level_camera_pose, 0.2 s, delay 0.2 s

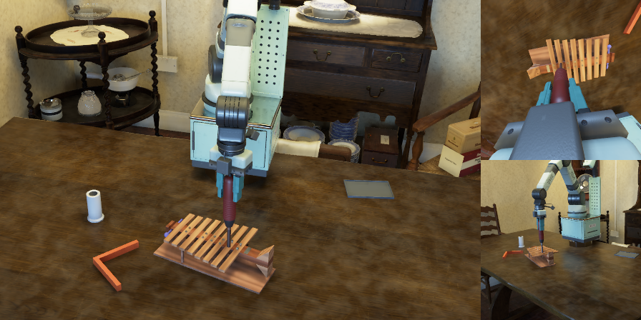R 5 844 1247, 0 100 -4, -90 1 44, 32. Camera 1072, 2 51 86, 100 -4 0
R501711562500600496410501544032

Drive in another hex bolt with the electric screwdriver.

R501712562499600497410501544000
